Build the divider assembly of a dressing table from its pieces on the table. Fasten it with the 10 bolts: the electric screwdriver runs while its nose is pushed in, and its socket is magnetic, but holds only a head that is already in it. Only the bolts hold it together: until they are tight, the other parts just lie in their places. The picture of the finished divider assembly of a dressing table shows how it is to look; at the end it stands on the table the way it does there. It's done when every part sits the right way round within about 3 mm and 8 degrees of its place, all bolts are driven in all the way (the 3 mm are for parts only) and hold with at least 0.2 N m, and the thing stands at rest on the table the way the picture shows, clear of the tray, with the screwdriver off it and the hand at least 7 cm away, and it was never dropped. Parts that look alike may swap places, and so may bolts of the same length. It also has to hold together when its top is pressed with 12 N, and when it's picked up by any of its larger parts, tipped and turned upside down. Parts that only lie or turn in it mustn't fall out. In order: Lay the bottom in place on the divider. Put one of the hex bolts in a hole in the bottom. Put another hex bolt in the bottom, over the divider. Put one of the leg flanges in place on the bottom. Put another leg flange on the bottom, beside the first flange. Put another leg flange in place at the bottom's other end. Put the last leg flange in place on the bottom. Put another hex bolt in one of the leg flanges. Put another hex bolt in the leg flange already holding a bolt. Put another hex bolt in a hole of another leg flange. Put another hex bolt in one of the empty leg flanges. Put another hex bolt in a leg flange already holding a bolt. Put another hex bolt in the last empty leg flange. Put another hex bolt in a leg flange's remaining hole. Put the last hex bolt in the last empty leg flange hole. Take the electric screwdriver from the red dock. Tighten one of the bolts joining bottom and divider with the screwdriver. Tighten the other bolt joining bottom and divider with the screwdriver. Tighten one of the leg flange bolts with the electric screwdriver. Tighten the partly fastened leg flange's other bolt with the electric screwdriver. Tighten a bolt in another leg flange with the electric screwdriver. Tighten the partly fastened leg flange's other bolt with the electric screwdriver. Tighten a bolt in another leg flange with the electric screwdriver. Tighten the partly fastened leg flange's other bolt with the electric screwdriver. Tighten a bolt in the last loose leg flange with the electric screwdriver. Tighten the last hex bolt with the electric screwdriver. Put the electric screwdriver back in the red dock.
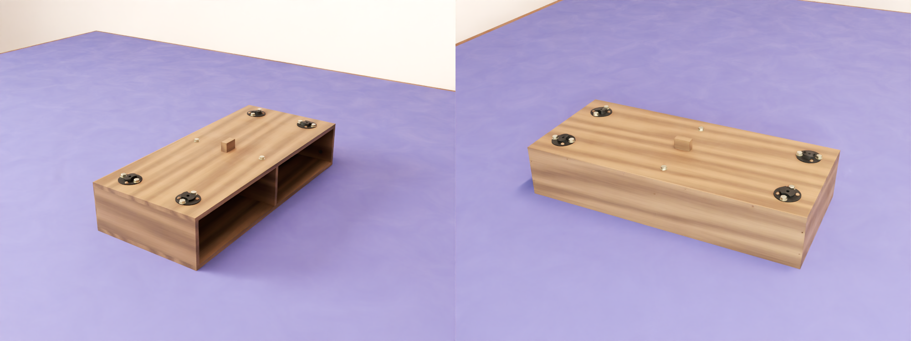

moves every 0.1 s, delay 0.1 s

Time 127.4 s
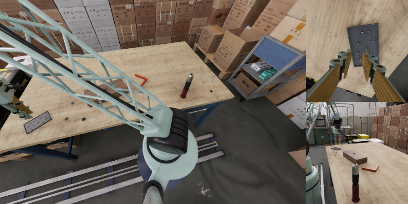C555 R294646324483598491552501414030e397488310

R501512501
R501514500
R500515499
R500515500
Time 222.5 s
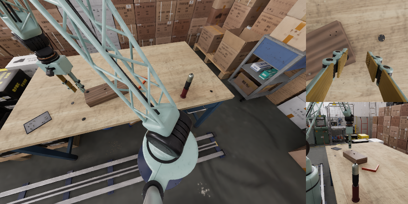C555 R359638371501600499401501510052e430467330

R466512486499534501500
R469516487499532501500
R477520489499527502500
R484521493499522502500
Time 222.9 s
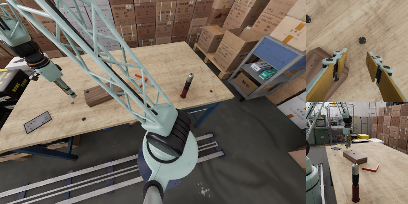C555 R347643365500600498414501551052e420474329

R491518496499515502500
R496513499500508502500
R500507500500503502500
hold
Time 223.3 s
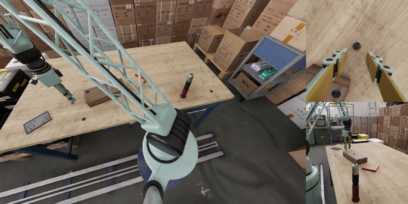C555 R343651363499600497429501571052e414479329

hold
R501500500500500500500
hold
R500500500
hold
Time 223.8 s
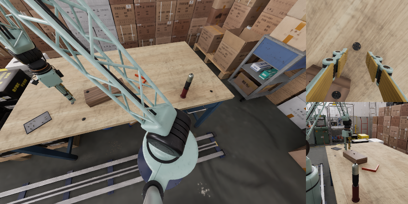C555 R343651363498600497430500571052e414478329

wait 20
R500503499500502500481
R500509497500506500500
R500514495500510500500
R499516495500511500500
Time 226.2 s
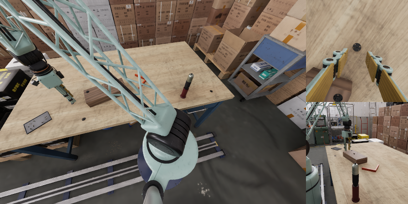C555 R343653362498600497434501575044e414479330

R499514496500509500500
R500512498500506500500
R500508499
R500505500
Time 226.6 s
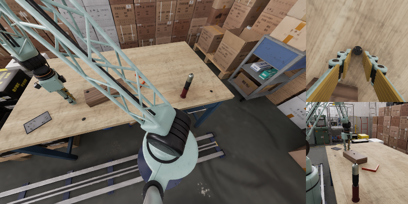C555 R343659361498600498443501582033e410482330

R500503499
hold
hold
R500501500
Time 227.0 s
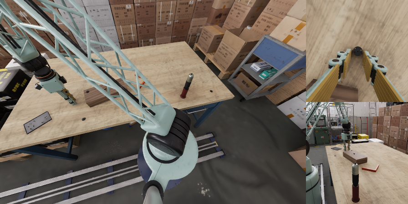C555 R343660361498600498443500582033e410483330

hold
hold
hold
hold
R500502500
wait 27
R500502500500500500490
R500502500500500500490
R500502500500500501490
R500501500500500501489
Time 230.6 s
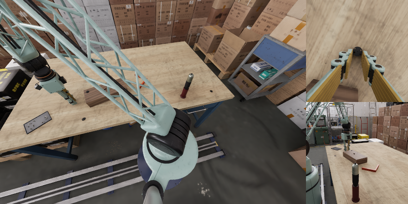C555 R343660361498600498443500582025e409483330

hold
hold
hold
hold
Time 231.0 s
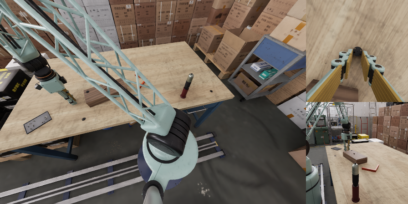C555 R343660361497600498443500582025e410483330

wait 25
R500496501
R500488501499502500500
R506475503497509499500
R513464505494518497500
R523462509490525495500
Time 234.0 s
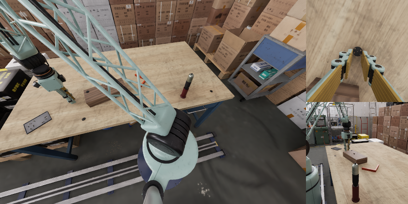C555 R344655361497600497448501585025e413480330

R531466512487530493500
R537474516485533491500
R541478518484533490500
R542484518483532489500
